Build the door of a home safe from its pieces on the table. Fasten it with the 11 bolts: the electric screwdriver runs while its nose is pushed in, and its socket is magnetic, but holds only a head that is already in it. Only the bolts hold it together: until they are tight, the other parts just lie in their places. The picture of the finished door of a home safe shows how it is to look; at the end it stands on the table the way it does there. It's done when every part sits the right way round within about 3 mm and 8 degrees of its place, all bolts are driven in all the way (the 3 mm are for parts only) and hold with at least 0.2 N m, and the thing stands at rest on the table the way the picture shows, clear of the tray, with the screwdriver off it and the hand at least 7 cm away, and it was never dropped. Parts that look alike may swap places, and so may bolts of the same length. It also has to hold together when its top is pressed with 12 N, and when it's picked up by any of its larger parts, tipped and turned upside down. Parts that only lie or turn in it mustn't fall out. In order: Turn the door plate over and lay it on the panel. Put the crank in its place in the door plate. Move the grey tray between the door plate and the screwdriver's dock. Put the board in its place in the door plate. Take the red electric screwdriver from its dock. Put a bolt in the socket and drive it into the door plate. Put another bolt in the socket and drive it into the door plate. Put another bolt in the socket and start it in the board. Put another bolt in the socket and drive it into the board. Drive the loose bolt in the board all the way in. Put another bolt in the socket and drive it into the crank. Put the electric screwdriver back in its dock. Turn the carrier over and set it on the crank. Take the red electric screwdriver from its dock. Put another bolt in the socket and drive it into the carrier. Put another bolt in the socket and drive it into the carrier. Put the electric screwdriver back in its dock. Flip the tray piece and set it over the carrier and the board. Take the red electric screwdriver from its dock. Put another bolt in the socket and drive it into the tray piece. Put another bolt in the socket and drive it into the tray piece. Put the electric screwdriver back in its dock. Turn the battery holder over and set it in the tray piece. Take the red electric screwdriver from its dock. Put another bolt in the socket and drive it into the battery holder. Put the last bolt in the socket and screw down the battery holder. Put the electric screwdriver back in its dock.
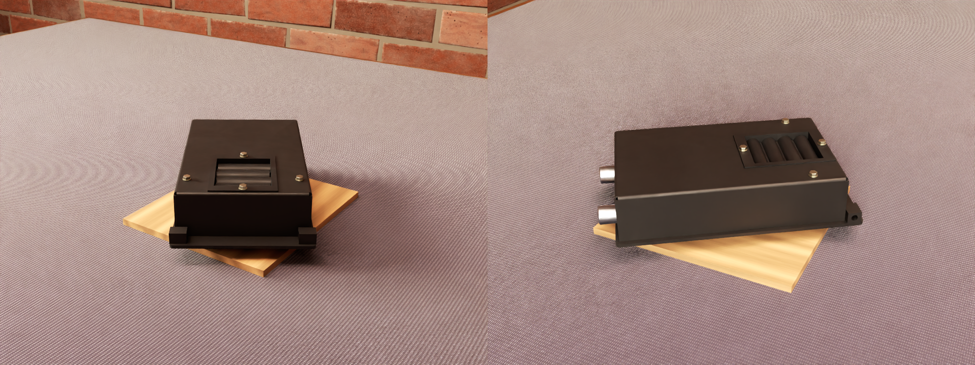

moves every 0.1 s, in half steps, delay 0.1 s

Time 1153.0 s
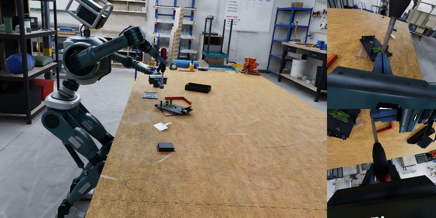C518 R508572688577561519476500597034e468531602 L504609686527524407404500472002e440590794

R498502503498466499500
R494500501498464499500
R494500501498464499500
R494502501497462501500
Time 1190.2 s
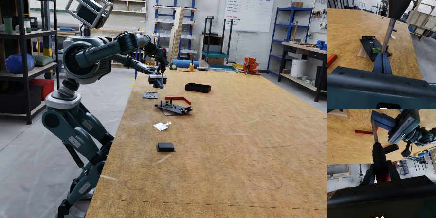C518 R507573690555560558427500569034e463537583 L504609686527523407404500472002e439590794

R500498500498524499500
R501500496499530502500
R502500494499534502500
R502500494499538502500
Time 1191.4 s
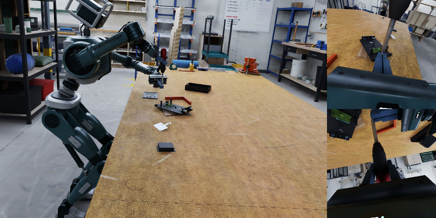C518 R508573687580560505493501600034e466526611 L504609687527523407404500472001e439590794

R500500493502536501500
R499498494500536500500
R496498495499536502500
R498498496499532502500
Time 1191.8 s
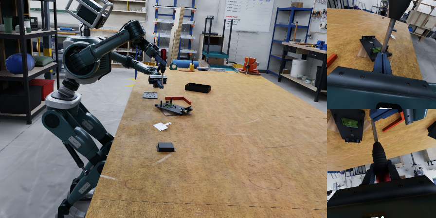C518 R508573685578560483521500598034e466525622 L504609687527523407404500472001e439590794

R498498496500524500500
R498498499500500500500
R499498502500476500500
R501498503499466502500
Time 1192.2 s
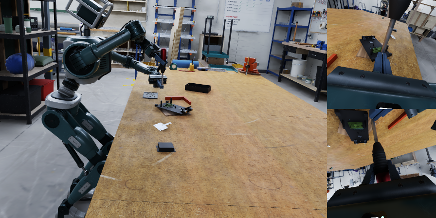C518 R508573685577560477529500596034e466525623 L504609687527523407404500472001e439590794

R499498504499464502500
R498498506499462502500
R498498506499462502500
R498498506499464502500
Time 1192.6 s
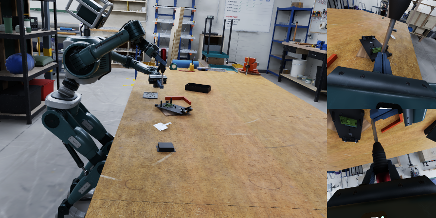C518 R508573686580560496505500600034e466525614 L504609687527523407404500472001e439590794

R498498503500466500500e495504453
R498498503500478500500
hold
hold
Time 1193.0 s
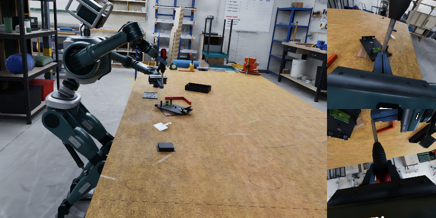C518 R508573687579560514482500598034e466526605 L504609686527523407404500472001e439590794

hold
R498498499
hold
R500496500
R500494500
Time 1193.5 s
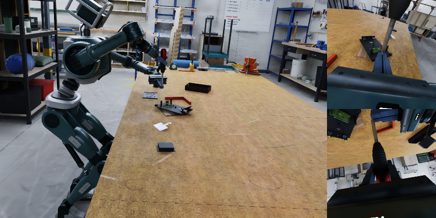C518 R508573687579560514482500598034e466526605 L504609687527523407404500472001e439590794

hold
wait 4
R498500499
R498502499
R500504500
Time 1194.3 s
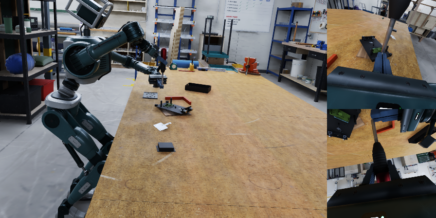C518 R508573687579560514482500598034e466526605 L504609687527523407404500472001e439590794

R500506500
hold
hold
hold
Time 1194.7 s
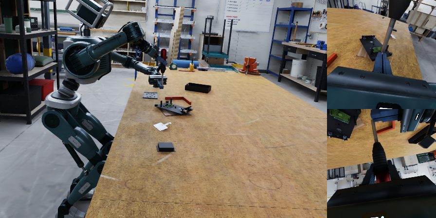C518 R508574687579560514482500598034e466527605 L504609687527524407404500472001e439590794

hold
hold
L500498500500500500514
L500498500500500500511
hold
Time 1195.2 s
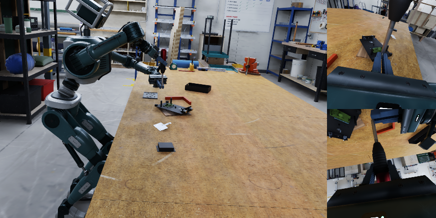C518 R508574687578560514482501598034e466527605 L504609687527524407404500472014e440589794

hold
hold
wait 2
R498496499
R498494499
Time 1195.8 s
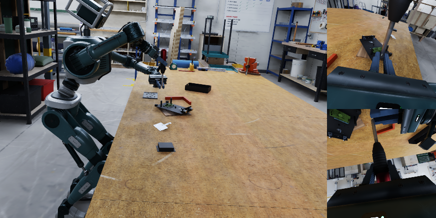C518 R508574687578560514482501598034e466527605 L504609687527524407404500472012e439590794

hold
R500494500
R498486499 L499498502497502501500
R499482494 L497498505494502498500
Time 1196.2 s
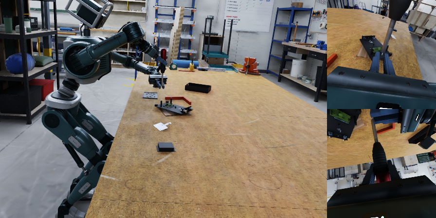C518 R508573687579560514482501598034e466526605 L504609687527524407404500472012e439590794

R502486479 L495494511488504497500
R503496459 L493492514485508497500
R507514435 L492490516482508498500
R509532417 L491490518481508497500
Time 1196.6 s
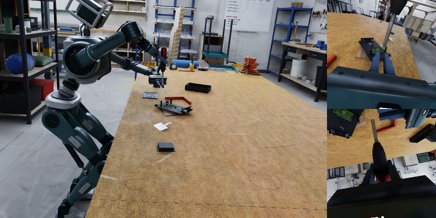C518 R508571683578560514482500598034e465526600 L503608689524516404403499476012e436595794

R510544408 L493492514485506497500
R511548411 L497494508489504498500
R508554431 L498496503
R504558455499500502500
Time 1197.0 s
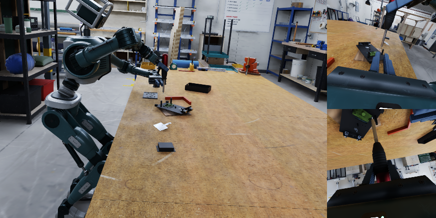C518 R511580664579560515482500598034e461533582 L501606692520505402402498480012e432600793

R502552479
R500542493
R497526501
R497514501 L500500500
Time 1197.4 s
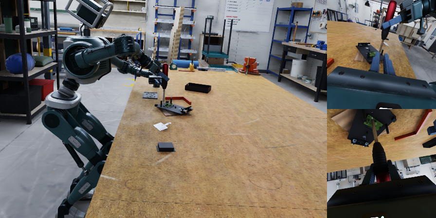C518 R511592658578561514482501598034e461541577 L501606692520504402402498480012e432600793

Re501496503
hold
hold
hold
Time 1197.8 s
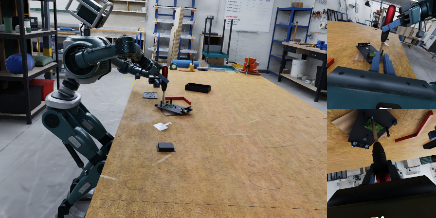C518 R511594658578561514482501598034e461541577 L501606692520504402402498480012e432600793

hold
hold
hold
hold
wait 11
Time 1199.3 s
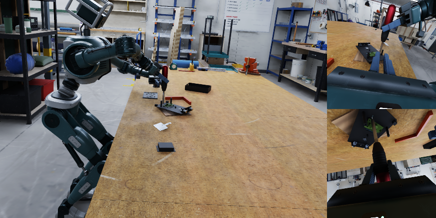C518 R511594658578561514482501598034e461541577 L501606692520504402402498480012e432600793

hold
hold
hold
hold
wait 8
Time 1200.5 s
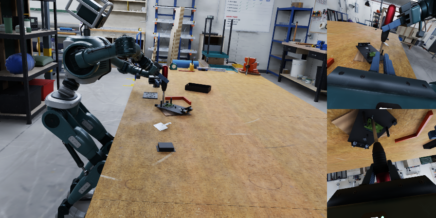C518 R511594658578561514482501598034e461541577 L501606692520504402402498480012e432600793

R499500502
R501502503
R501506503
R499508502
R498506499
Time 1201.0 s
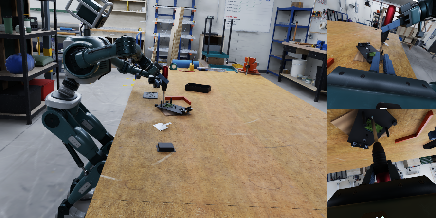C518 R511594658578561514482501598034e462541577 L501606692520504402402498480012e432600793

R497506498
R498504499
R498504499
R500504500
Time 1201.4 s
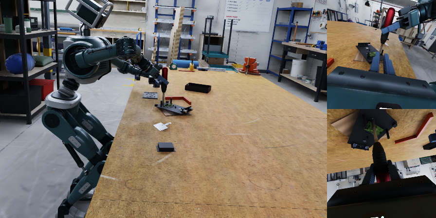C518 R511596658578560515481500598034e462542577 L501606692520504402402498480012e432600793

R500508500
R500498500
hold
hold
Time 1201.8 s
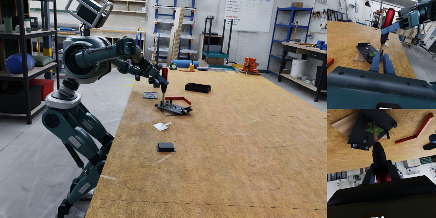C518 R511596658578561514482501598034e462542577 L501606692520504402402498480012e432600793

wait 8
R498500499
R499502497
R501504498
R503504499
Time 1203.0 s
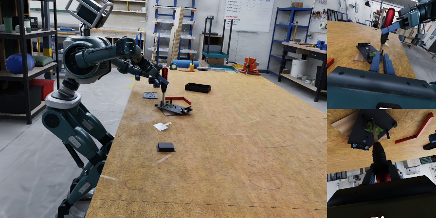C518 R511596658578560515481500598034e462542577 L501606692520504402402498480012e432600793

R502504501
R501502503
hold
R499502502
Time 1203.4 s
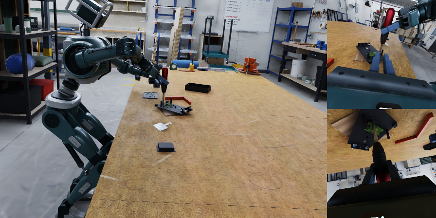C518 R511596658578561514482501598034e462542578 L501606692520504402402498480012e432600793

R497500501
hold
R498502499
R499502497
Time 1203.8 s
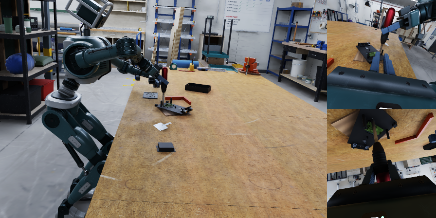C518 R511596658579560514482501598034e462542578 L501606692520504402402498480012e432600793

R501500496
hold
R500502500
hold
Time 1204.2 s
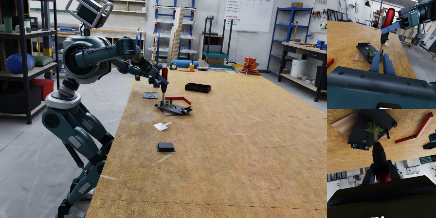C518 R511596658578560515481500598034e462543577 L501606692520504402402498480012e432600793

hold
R500500500
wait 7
R500502500
R500506500
R500508500
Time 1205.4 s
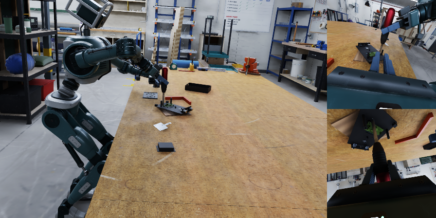C518 R511596658578560514482501598034e462543577 L501606692520504402402498480012e432600793

R500508500
hold
R500508500
hold
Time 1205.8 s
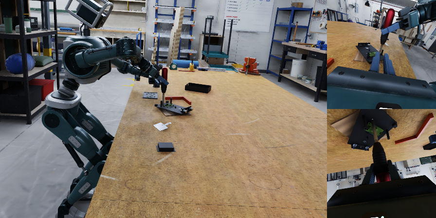C518 R511596658578560514482501598034e462543577 L501606692520504402402498480012e432600793

R500508500
R500508500
R500510500
hold
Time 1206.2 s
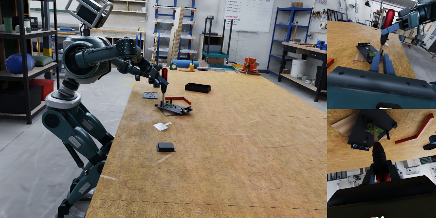C518 R511597658579560514482501598034e462543578 L501606692520504402402498480012e432600793

hold
hold
R500508500
R500510500
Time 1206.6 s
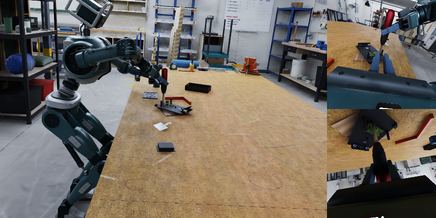C518 R511597658579560514482501598034e463543578 L501606692520504402402498480012e432600793

hold
hold
hold
hold
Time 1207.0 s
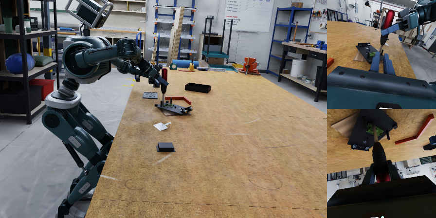C518 R511597658579560514482501598034e463543578 L501606692520504402402498480012e432600793

hold
R500510500
hold
hold
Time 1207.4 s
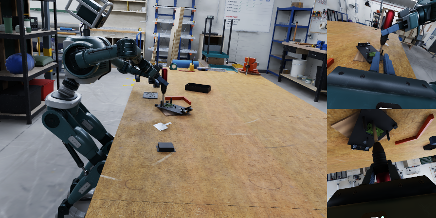C518 R511598658579560514482501598034e463543578 L501606692520504402402498480012e432600793

hold
hold
R500510500
hold
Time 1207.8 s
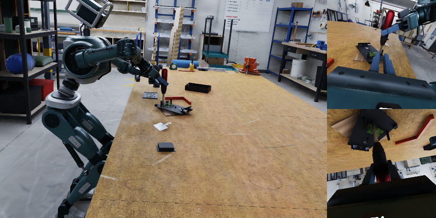C518 R511598658579560514482501598034e463543578 L501606692520504402402498480012e432600793

hold
hold
hold
hold
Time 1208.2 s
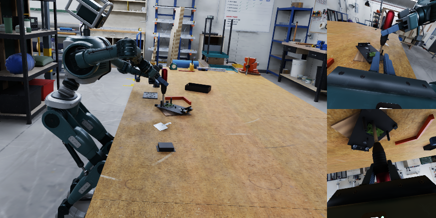C518 R511598658579560514482501598034e463544578 L501606692520504402402498480012e432600793

R498510499
hold
hold
hold
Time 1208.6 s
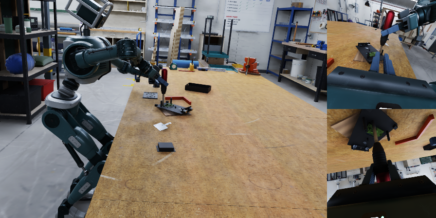C518 R511598658579560515481501598034e463544577 L501606692520504402402498480012e432600793

hold
R500510500
hold
hold
hold
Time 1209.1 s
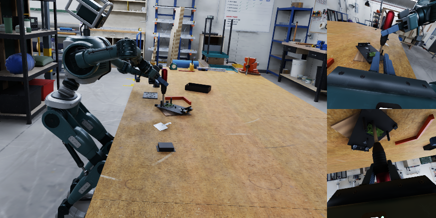C518 R511598658579560514482501598034e463544578 L501606692520504402402498480012e432600793

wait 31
L501500503501500503500
R500508500 L498502506501500506500
R500504500 L497506512506498513497
R500500500 L494510520512496529506
R501496498 L493514524518494548500
